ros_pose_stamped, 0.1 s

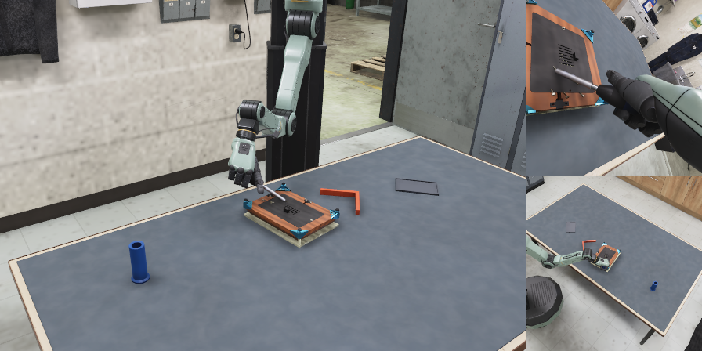R 687 -261 69, -3 -22 -97, 100 -9 -1, 0, tips 80 115 94, 28 39 89, 7 36 73, -15 35 62. Base. Camera 2132 -265 836, -90 5 -44, 5 100 1
pose: {position: {x: 0.6866, y: -0.2612, z: 0.0689}, orientation: {x: 0.733, y: 0.671, z: -0.086, w: 0.071}}
gripper: {position: 0.0000}
thumb: {thumb_x: 0.0804, thumb_y: 0.1146, thumb_z: 0.0944}
index: {index_x: 0.0278, index_y: 0.0393, index_z: 0.0888}
middle: {middle_x: 0.0072, middle_y: 0.0358, middle_z: 0.0725}
ring: {ring_x: -0.0154, ring_y: 0.0348, ring_z: 0.0623}
base: {forward: 0.0000, left: 0.0000, turn_left: 0.000}

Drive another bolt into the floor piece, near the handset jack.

pose: {position: {x: 0.6882, y: -0.2495, z: 0.0698}, orientation: {x: 0.733, y: 0.672, z: -0.086, w: 0.071}}
thumb: {thumb_x: 0.0790, thumb_y: 0.1145, thumb_z: 0.0958}
index: {index_x: 0.0281, index_y: 0.0405, index_z: 0.0804}
middle: {middle_x: 0.0069, middle_y: 0.0406, middle_z: 0.0693}
ring: {ring_x: -0.0156, ring_y: 0.0390, ring_z: 0.0583}
base: {forward: -0.0002, left: 0.0000, turn_left: 0.000}
